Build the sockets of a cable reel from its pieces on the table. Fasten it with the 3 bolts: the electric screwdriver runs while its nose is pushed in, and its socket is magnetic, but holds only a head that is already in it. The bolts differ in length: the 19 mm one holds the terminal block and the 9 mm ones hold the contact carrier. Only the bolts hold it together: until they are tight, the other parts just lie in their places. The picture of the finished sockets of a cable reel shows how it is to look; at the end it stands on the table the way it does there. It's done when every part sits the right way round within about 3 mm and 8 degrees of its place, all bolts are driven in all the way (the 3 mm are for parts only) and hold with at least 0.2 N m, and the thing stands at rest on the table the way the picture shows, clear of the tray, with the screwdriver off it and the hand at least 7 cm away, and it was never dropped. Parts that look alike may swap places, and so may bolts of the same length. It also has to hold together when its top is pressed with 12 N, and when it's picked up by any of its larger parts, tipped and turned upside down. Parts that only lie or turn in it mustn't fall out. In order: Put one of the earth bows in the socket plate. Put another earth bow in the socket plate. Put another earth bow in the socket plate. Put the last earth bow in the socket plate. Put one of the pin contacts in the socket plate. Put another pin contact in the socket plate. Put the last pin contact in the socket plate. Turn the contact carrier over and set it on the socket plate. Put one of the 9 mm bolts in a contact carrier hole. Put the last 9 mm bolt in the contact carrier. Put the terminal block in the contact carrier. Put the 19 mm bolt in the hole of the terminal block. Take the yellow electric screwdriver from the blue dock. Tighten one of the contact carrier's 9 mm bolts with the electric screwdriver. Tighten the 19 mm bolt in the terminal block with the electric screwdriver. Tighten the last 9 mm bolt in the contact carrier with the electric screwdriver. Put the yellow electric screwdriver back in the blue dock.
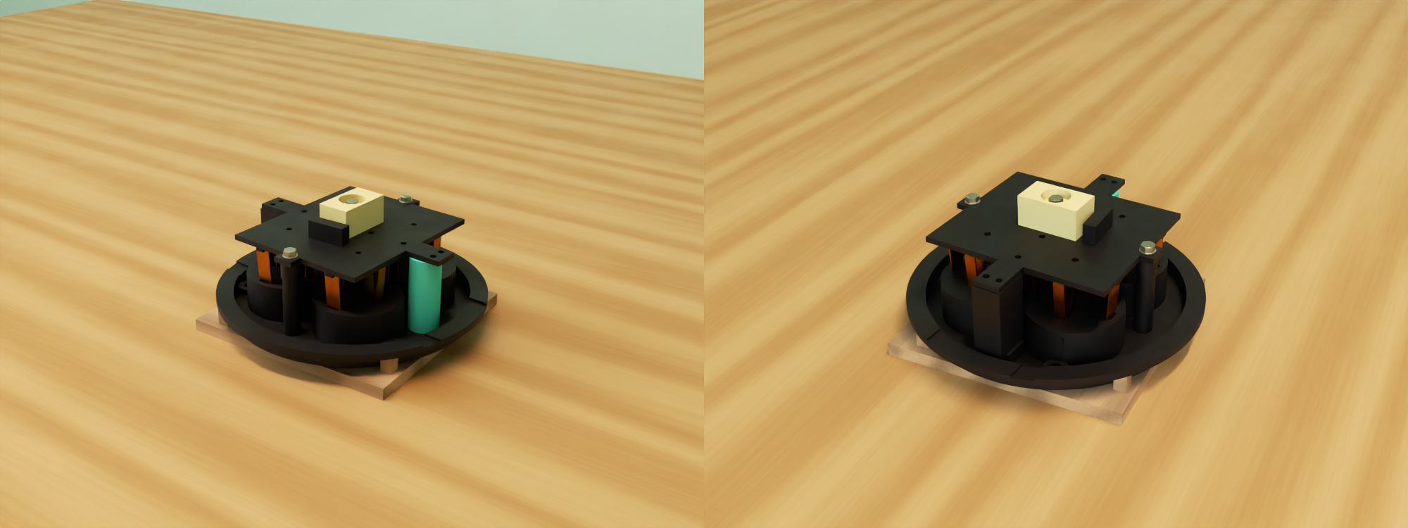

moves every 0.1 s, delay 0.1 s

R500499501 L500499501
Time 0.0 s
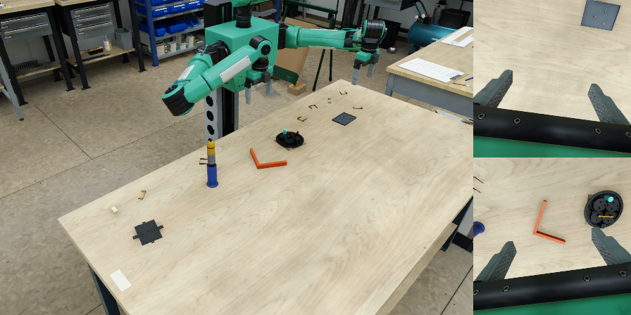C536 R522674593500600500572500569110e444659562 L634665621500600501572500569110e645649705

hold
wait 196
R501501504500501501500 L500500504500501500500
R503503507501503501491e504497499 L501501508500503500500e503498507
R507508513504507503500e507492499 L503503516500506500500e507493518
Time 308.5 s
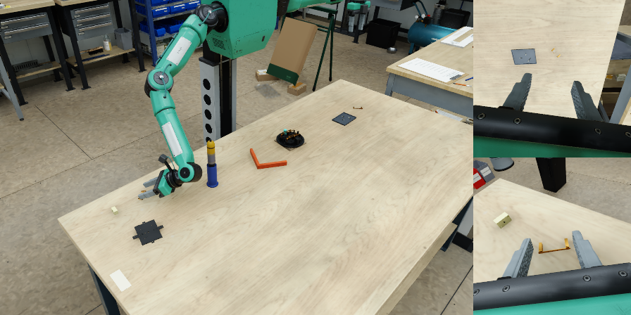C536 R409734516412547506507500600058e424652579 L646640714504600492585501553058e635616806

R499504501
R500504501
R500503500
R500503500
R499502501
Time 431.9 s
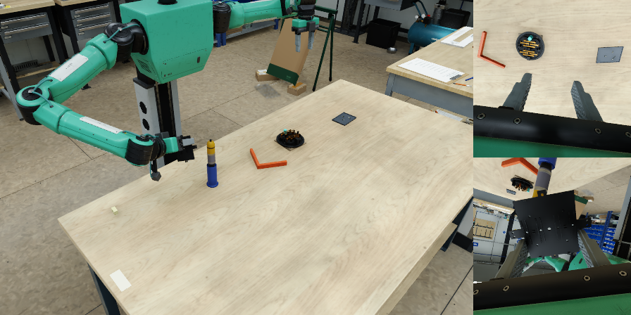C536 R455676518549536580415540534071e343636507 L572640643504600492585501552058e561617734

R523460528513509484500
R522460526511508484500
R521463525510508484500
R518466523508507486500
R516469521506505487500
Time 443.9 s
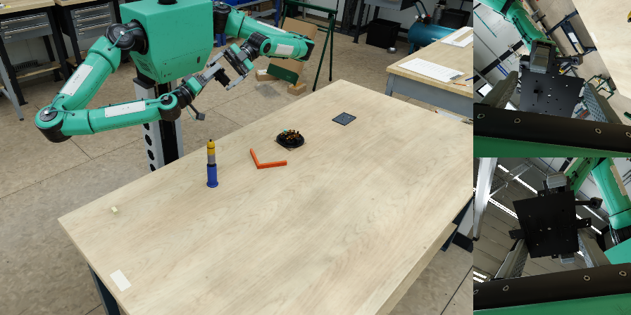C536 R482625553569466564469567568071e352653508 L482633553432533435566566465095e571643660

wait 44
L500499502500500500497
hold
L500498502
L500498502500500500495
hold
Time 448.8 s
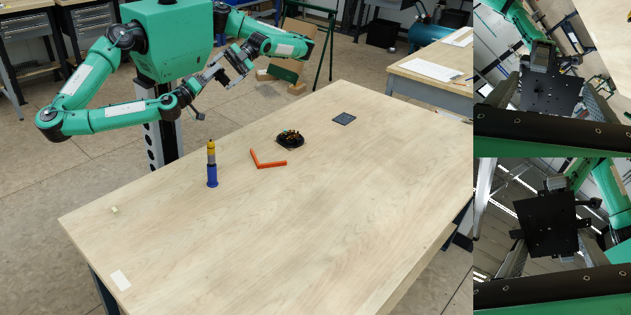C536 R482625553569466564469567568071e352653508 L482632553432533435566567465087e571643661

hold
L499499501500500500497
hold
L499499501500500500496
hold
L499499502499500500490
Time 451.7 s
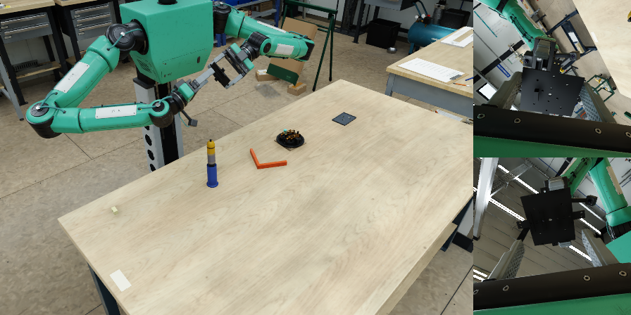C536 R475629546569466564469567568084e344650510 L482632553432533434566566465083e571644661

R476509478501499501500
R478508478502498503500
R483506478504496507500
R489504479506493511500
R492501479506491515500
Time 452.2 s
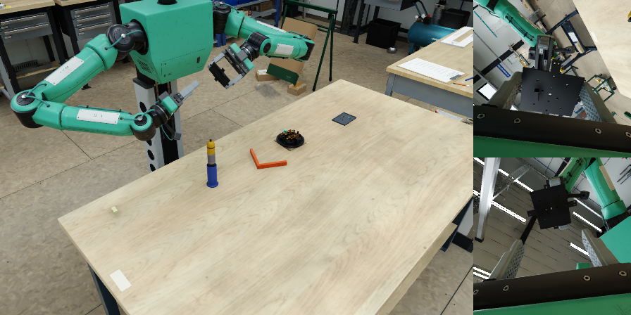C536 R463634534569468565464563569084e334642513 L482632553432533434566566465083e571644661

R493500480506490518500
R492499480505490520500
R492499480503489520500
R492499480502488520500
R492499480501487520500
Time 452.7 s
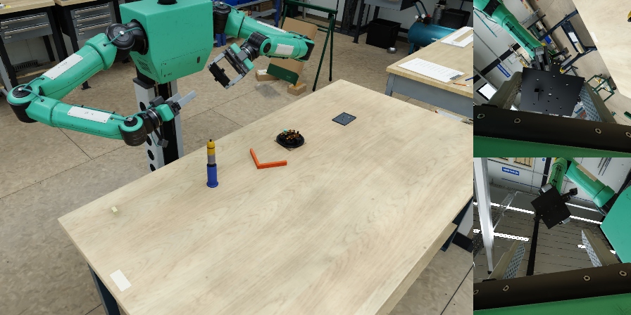C536 R458634522564483575435539565084e335636511 L482632553432533434566566465083e571644661

R492499479499486521500
R492499479497485521500
R491499479496485520500
R491499481496487517500
R493499486496490512500
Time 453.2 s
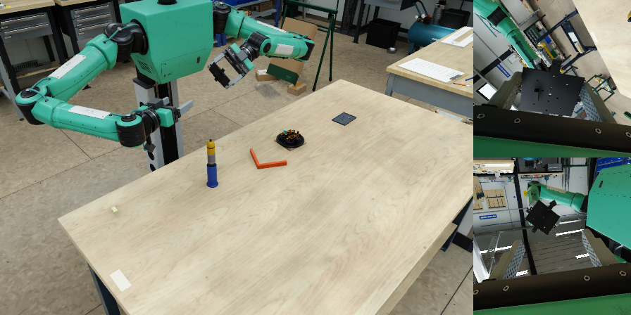C536 R454635510545506589411510545084e346635505 L482632553432533434566566465083e571643661

R495499493498493507500
R497499498499497503500
hold
hold
hold
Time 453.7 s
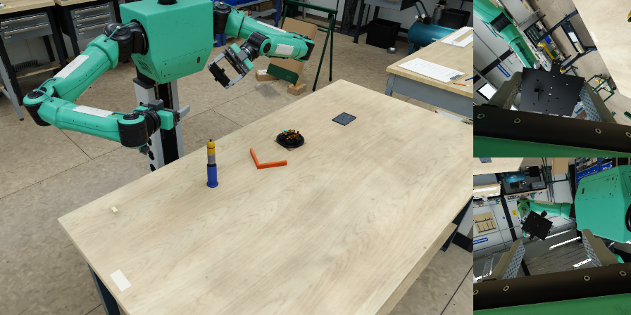C536 R452635505535514593406500535084e352634502 L482632553432533434566566465083e571643661

hold
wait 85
L501500502501499499500
L504501501
L508504501503496497500
L512508501505494495500
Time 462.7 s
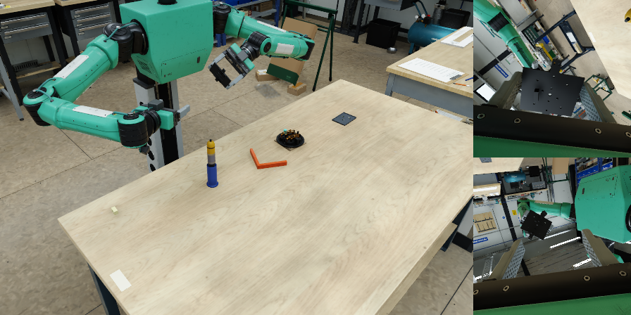C536 R452635505535514593406500535084e352634502 L483633552433534434567566467083e571643661

L515511502508492493500
L518514503510490493500
L521515503511487493500
L521516504511486493500
L521516504512486494500
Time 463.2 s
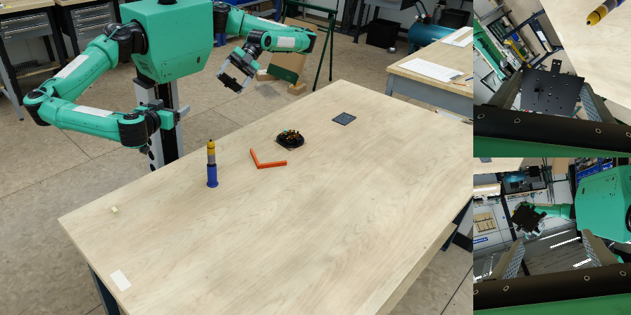C536 R452635505535514593406500535084e352634502 L493640553451553431579561491083e573636663

L520516505512486495500
L519517506512485496500e502488497
Re503498498 L519518508512483497500
L519519509512482498500
L519520509512482498500
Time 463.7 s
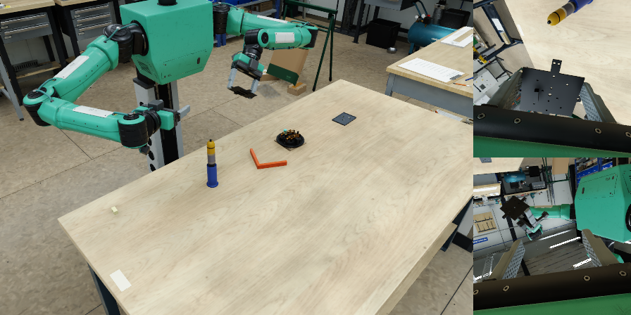C536 R452635505535514593406500535084e352634502 L503650555475571434580553527083e574630662

L518520510512481499500
L517520511512480500500
L516519512511480501500
L516519513510479502500
L516520513510478502500
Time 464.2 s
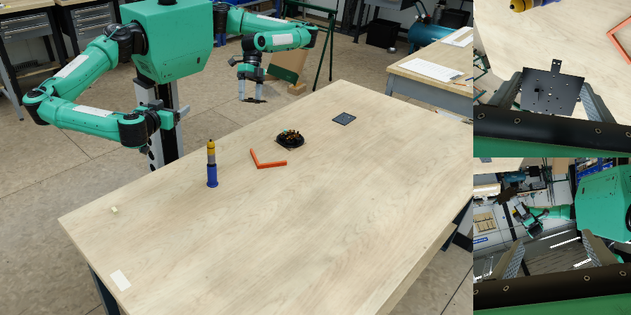C536 R452635505535514593406500535084e352633502 L512661560496584446564544563083e574629660

L515521513510478503500
L514520513509478504500
L514519514508477504500
L513519514508476504500
L512520514507476505500
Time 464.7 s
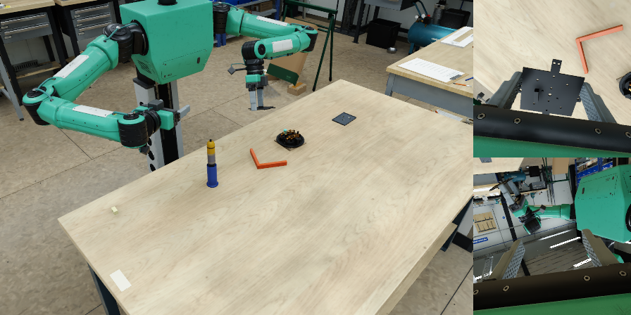C536 R452635505535514593406500535084e352633502 L520672567510592462528534590083e573632659

L511520514506475505500
L512519513505475505500
L511519513505475506500
L511519513504475506500
L510518513503474505500
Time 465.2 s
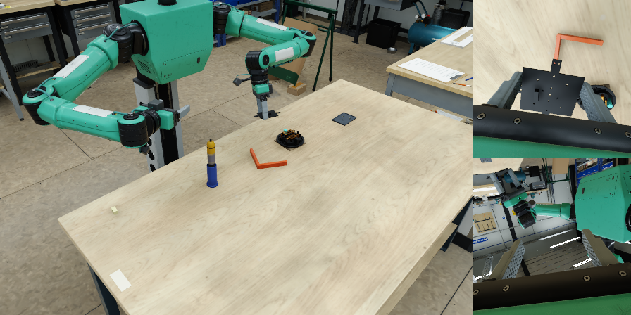C536 R452635505535514593406500535084e352633502 L526683573513597479481524595083e572638660

L510518512503474505500
L509518512503474505500
L508517512502473505500
L507516512501473505500
L506515512501473505500
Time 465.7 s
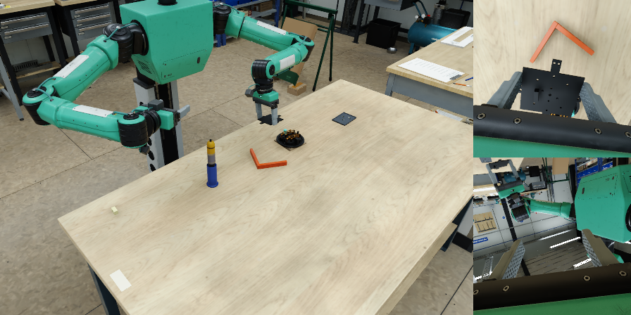C536 R452635505535514593406500535084e352633502 L531693579512599490436515576083e571645664

L506515511501473504500
L506515511500473503500
L506516511500472503500
L506515510500472503500
L505514509501472503500
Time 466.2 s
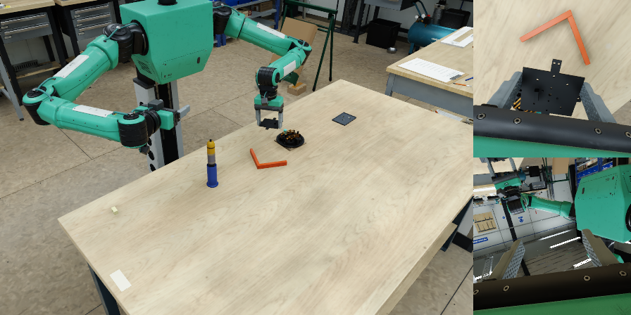C536 R452635505535514593406500535084e352633502 L534701584508600496407509535083e570652670

L505513508501473502500
L505513508500472502500
L505513508500472502500
L505512509500473502500
L504512508500473502500
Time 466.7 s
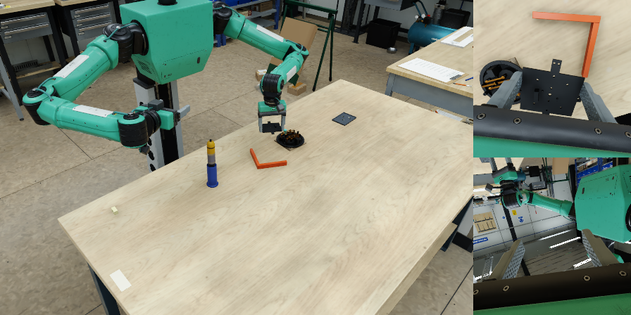C536 R452635505535514593406500535084e352633502 L537709588504600501401504484083e568657674

L503510507500475502500
L502509506500479502500
L502506504500485501500
L501504503500490501500
L500502502
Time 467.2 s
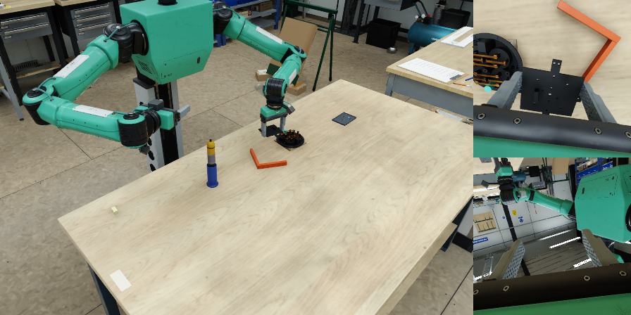C536 R452635505535514593406500535084e352633502 L539714590500600502414501449083e566662678

L500500502500498500500
L500499501
hold
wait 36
L501499502
L503499504
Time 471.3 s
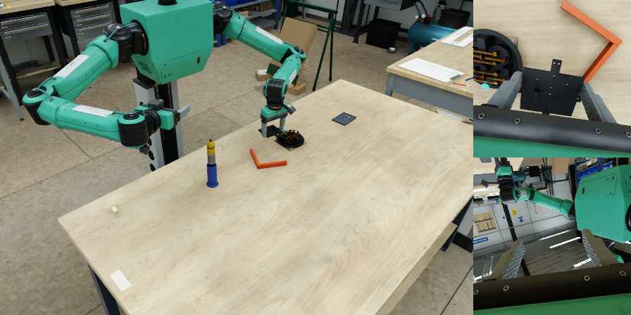C536 R452635505535514593406500535084e352633502 L539714590500600502416501446083e566662679

L507499506
L514500511
L520500516
L523500518
L524501518
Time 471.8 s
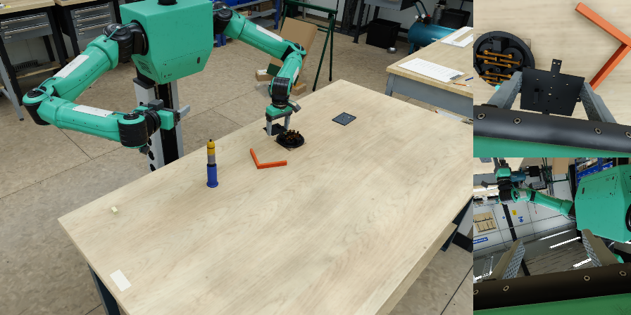C536 R452635505535514593406500535084e352633502 L546714595500600502416501446083e567660684

L525501518
L525501519
L523501519
L521502517e501490516
L517504513500500499500
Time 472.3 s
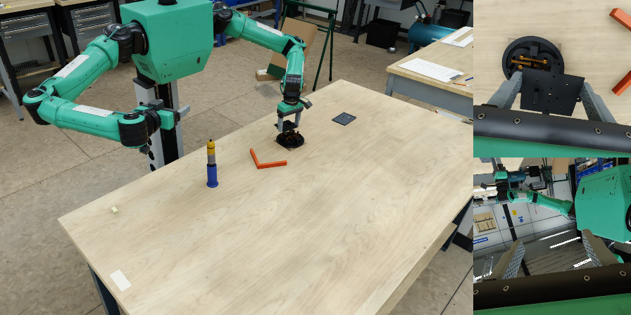C536 R452635505535514593406500535084e352633502 L558715604500600502416501446083e568656695

L511506508
L506508505
R500499501 L503509503
L502509503
L502508503
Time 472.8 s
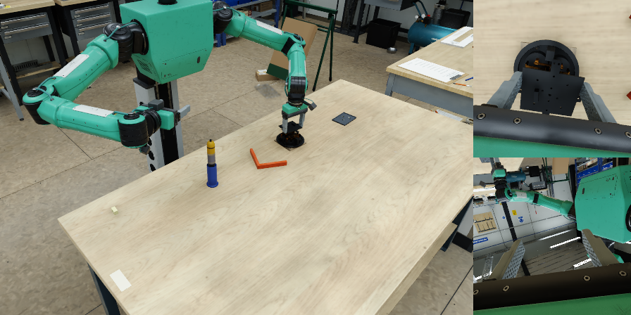C536 R452635505535514593406500535084e352633502 L563719608501600502416502446083e567654699

L503508504
L502509503
L502509503
L501508503
L501508502
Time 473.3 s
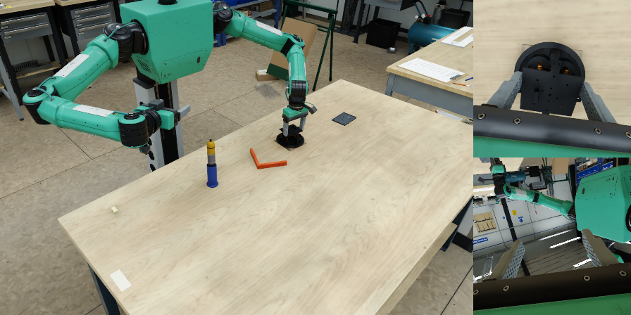C536 R452635505535514593406500535084e352633502 L565724609501600502416502446083e567655700

L501508501
L500506501
L500503501
hold
hold
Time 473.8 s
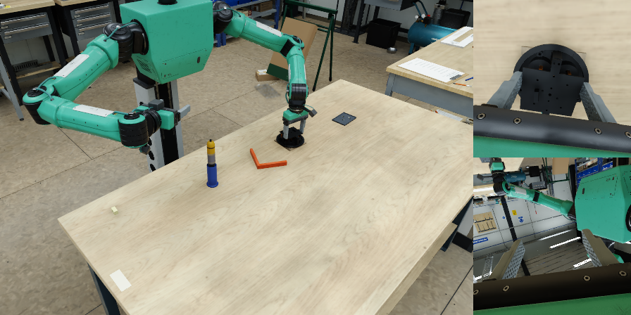C536 R452635505535514593406500535084e352633502 L565728609501600502416502446083e566657700

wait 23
L500500501
L499501501499500500500
hold
L499501501
hold
L499501501
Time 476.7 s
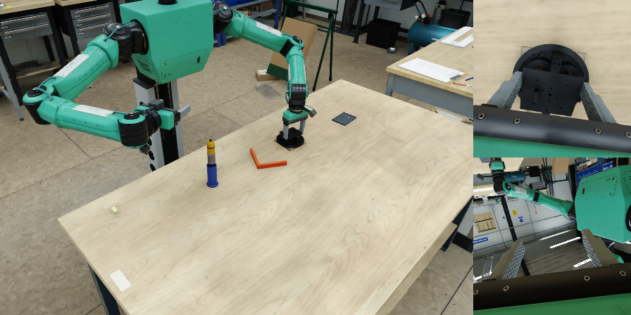C536 R452635505535514593406500535084e352633502 L565728609501600501416501446083e566657701

L500501501
L500501500
L499501500
hold
L500499501
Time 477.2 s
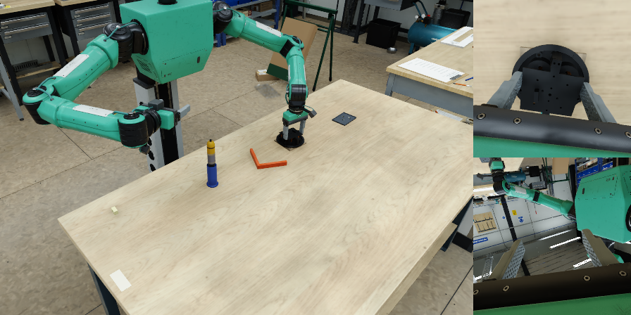C536 R452635505535514593406500535084e352633502 L565729609501600501416501446083e566657700

hold
hold
hold
hold
hold
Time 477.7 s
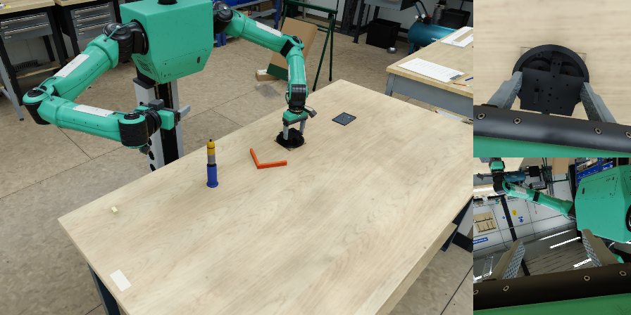C536 R452635505535514593406500535084e352633502 L565729609501600501416501446083e566657701

hold
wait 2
L499500501
hold
L499501501
hold
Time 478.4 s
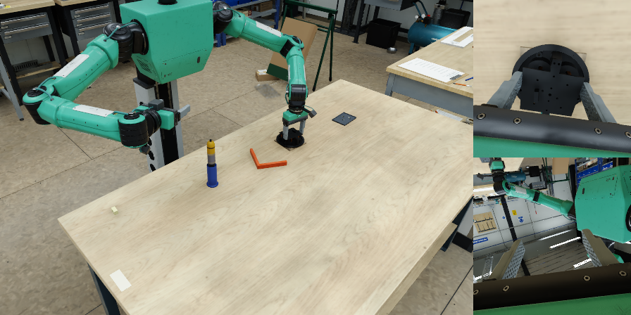C536 R452635505535514593406500535084e352633502 L565729609501600501416501446083e566657701

hold
hold
hold
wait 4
Le497506498
hold
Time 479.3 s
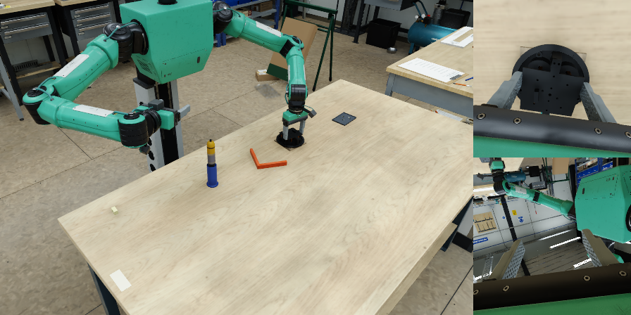C536 R452635505535514593406500535084e352633502 L565729609501600501416502446083e566657701

L499501501
hold
hold
L500501502
L499501501
hold
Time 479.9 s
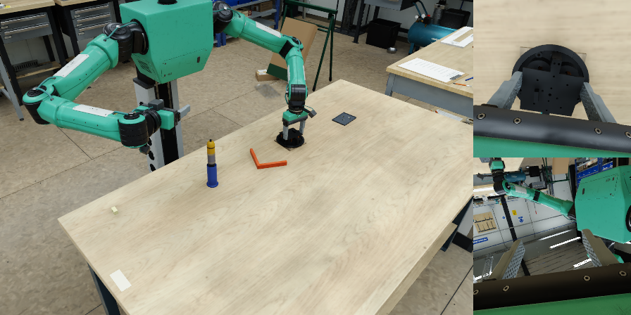C536 R452635505535514593406500535084e352633502 L565729609501600501416501446083e565658701

hold
hold
L500500501
L500500500
hold
L501500501
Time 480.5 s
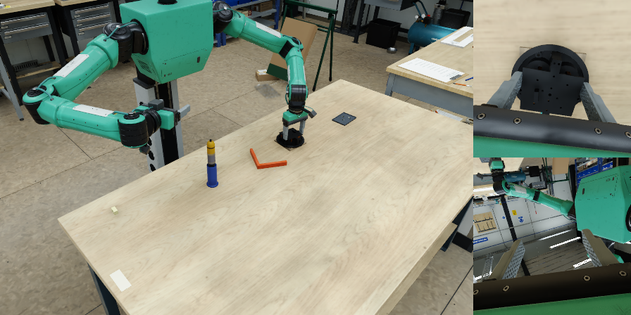C536 R452635505535514593406500535084e352633502 L565729609501600501416501446083e565658700

hold
L500500501
L499500501500500500500
hold
hold
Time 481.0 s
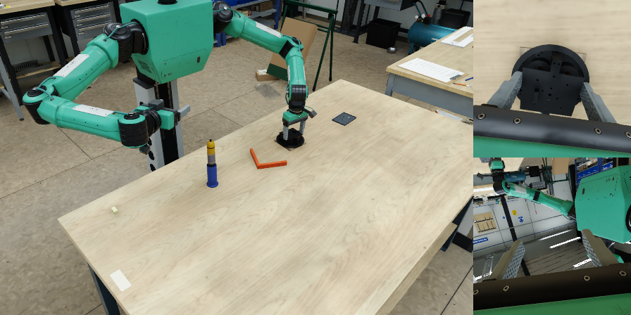C536 R452635505535514593406500535084e352633502 L565729609501600501416501446083e565658701

hold
hold
hold
Le496510500
hold
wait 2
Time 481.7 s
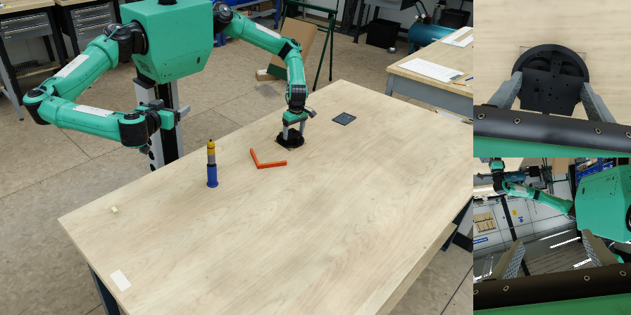C536 R452635505535514593406500535084e352633502 L565729609500600501416501446083e564661701

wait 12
L500499501
hold
hold
hold
hold
hold
hold
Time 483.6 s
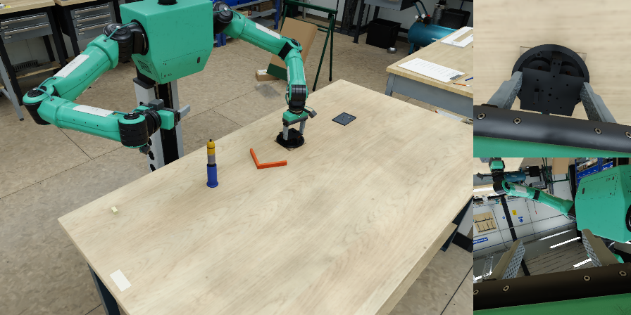C536 R452635505535514593406500535084e352633502 L565729609500600501416501446083e564661701

hold
L500499500500500500514
L500499500500500500509
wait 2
L499499501
L499497501
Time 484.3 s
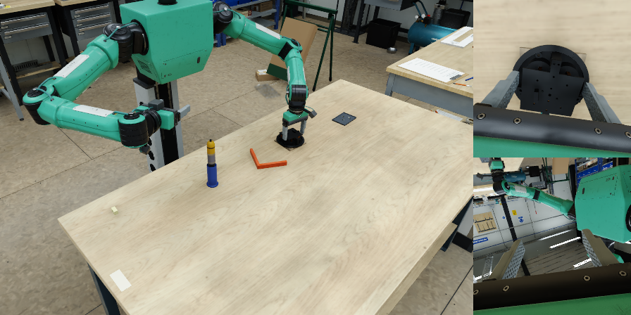C536 R452635505535514593406500535084e352633502 L565729609500600501416501446092e564661701

L499493501
L500488500
L501483499
L502478496499500501500
L504474493
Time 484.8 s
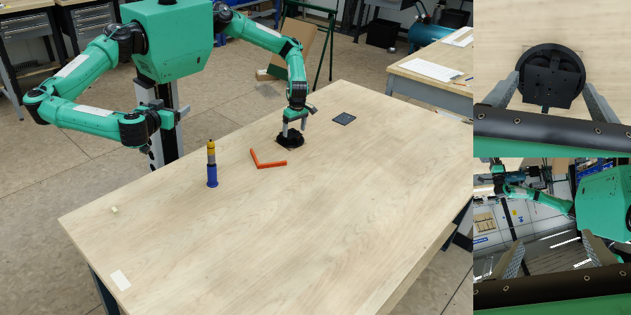C536 R452635505535514593406500535084e352633502 L565723608500600501416501446092e565659701

L506472490
L506474490499500500500
L504482493
L502490498
hold
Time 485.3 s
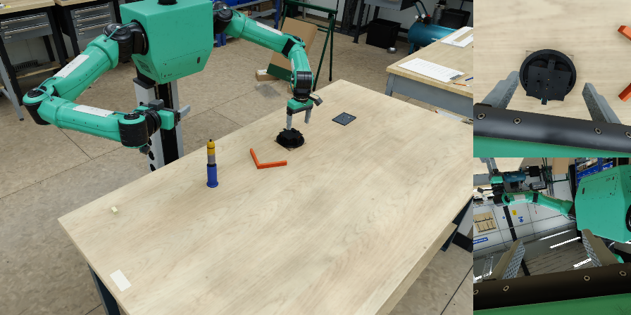C536 R452635505535514593406500535084e352633502 L568712604500600500416500446092e567656698

L500498501
hold
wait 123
L499499502
L499496505
L499491509
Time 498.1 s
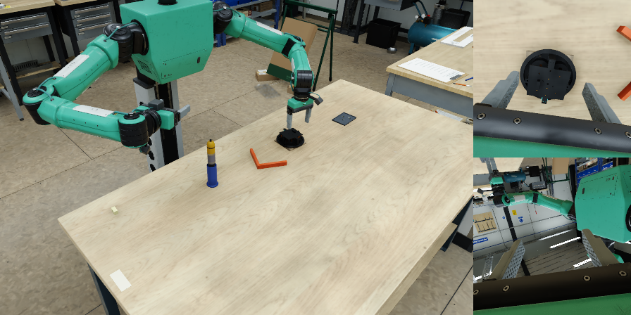C536 R452635505535514593406500535084e352633502 L568711604500600500416500446092e567656697

L498484516
L497477523
L498470529
L498466533
L498464535
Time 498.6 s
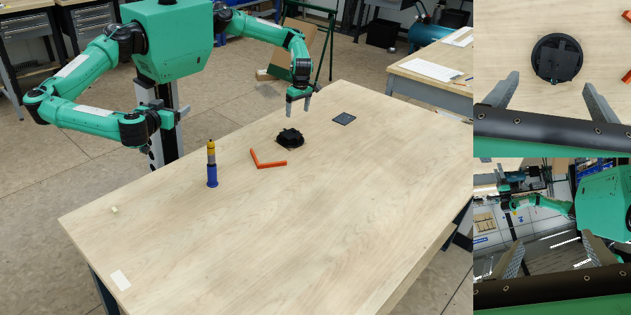C536 R452635505535514593406500535084e352633502 L567700615500600500416500446092e568650707

L498465535
L498464534
L498463534
L497463535
L496464535
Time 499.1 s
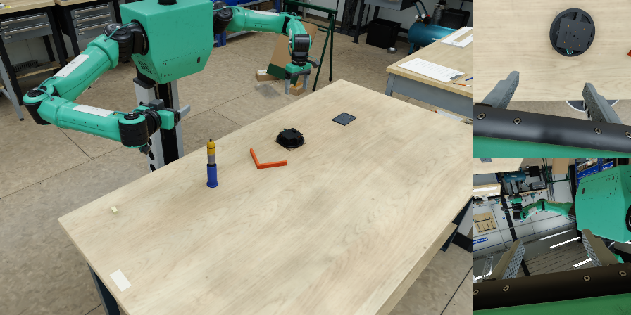C536 R452635505535514593406500535084e352633502 L566681633500600499416500446092e565636724

L496464536
L497464536
L497467532
L498469529
L499472526
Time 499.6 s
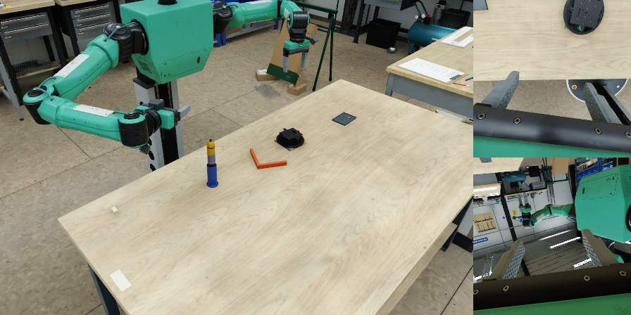C536 R452635505535514593406500535084e352633502 L564663650500600500416500446092e556619742

L500473525
L499476524
L498477524
L497478524
L497478524
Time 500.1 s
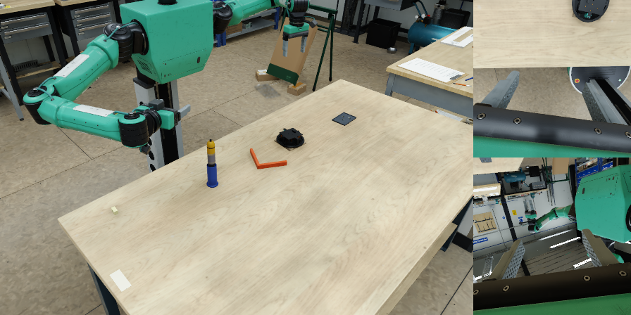C536 R452635505535514593406500535084e352633502 L564650663500600500416500446092e546608753

L498481520
L499484515
L499489509
L500493505
hold
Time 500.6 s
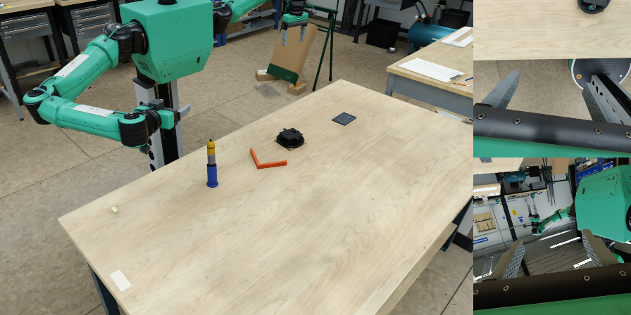C536 R452635505535514593406500535084e353633502 L563642671500600500416500446092e537602759

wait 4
L499499501
hold
hold
B500504500
B500509500
B500515500
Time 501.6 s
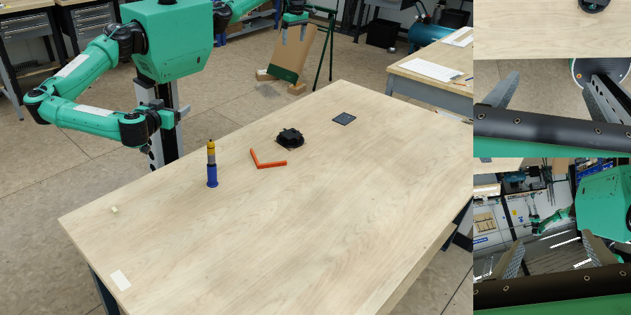C536 R452635505535514593406500535084e353633502 L564641671500600500416500446092e538602760

L501501503 B500521500
B500527500
B500533500
B500538500
B500543500
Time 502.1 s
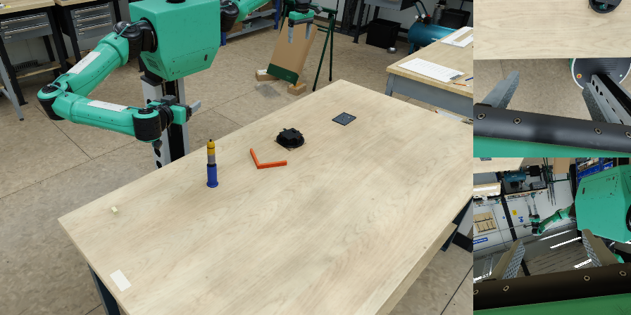C536 R461635513535514593406500535084e362633510 L572641679500600500416500446092e546602768

B501547500
B501552500
B500556500
B500560500
B500564500
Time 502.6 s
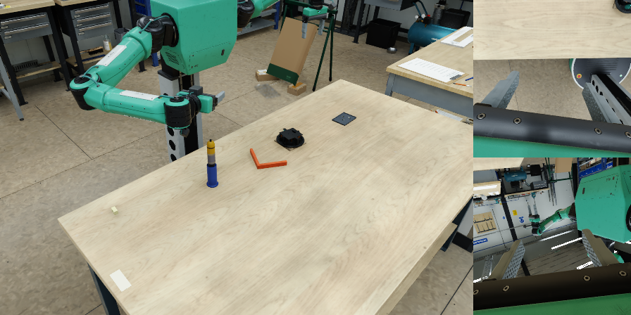C536 R480635531535514593406500535084e381633528 L591641697500600500416500446092e565602786

B500567500
B501569500
B501572500
B500574500
B500576500
